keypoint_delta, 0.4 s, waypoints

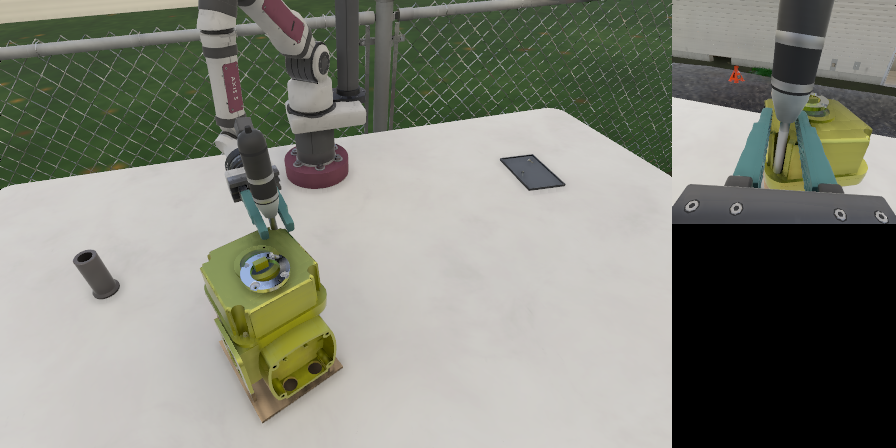R -100 354 409, 41 7 -91, -91 0 -41, 26. Camera 561, -2 65 76, 100 4 0

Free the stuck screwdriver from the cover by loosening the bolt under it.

R500502500
